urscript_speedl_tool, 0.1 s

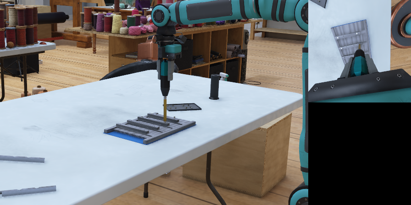R 50 372 1830, 2 100 -1, 81 -3 -58, 34. Base. Camera 572, 1 25 97, 100 -2 0

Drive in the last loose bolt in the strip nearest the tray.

speedl(in_tool([0.003, 0.007, -0.002, 0.00, 0.00, 0.00]), a=5)
rq_move(201)
set_base([0.000, 0.000, 0.00])
